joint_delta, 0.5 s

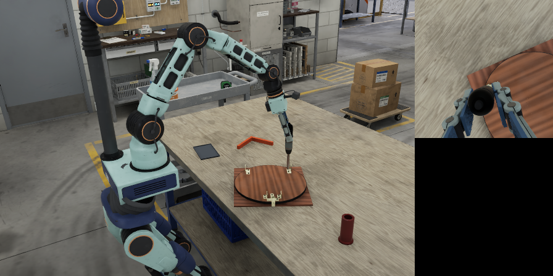R joints -7 32 -10 95 -7 39 42, 619 -57 945, 24 -18 -95, -62 -78 -1, 30. Torso joints 330. Base. Camera -314 -1274 1635, 38 83 -41, 90 -44 -6

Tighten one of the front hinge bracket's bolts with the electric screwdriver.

R499493500499500507500485 B500500500
